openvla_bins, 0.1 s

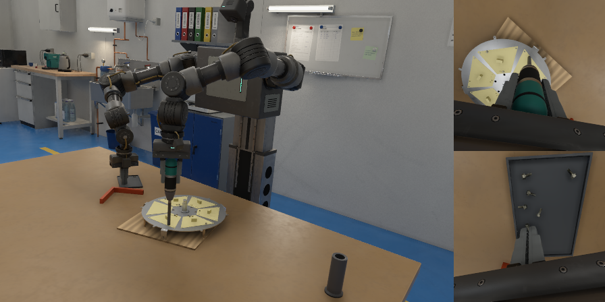R -445 132 1582, -8 96 26, 85 -7 51, 2. L -175 87 1137, -8 97 25, -99 -4 -14, 36. Base. Camera 1353, 7 -96 -26

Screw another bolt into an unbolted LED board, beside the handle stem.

128 128 128 128 128 128 0 128 128 128 128 128 128 0 128 128 128
